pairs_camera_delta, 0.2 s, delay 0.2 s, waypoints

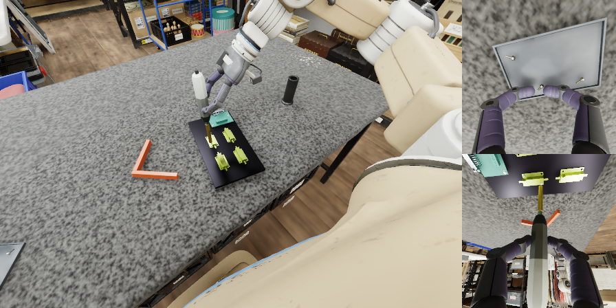R -67 -126 493, -61 62 49, 27 75 -61, 20, tips 0 -18 146, 0 18 145. L -556 247 420, 1 61 79, -12 79 -61, 12, tips 0 14 130, 0 -14 131. Base. Head -37 52. Camera 492, 0 -61 -79

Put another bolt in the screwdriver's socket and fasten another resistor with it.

R: position x=-1 y=+0 z=+0 rotation rx=+0.1 ry=+0.4 rz=-0.5 grip=-14 thumb thumb_x=+0 thumb_y=+33 thumb_z=-19 index index_x=+0 index_y=-44 index_z=-29 | L: position x=-2 y=+1 z=+2 rotation rx=+0.1 ry=+0.5 rz=+0.3 grip=-1 thumb thumb_x=+0 thumb_y=-1 thumb_z=+1 index index_x=+0 index_y=+0 index_z=+0 | base forward=+0 left=+0 turn_left=+0.0
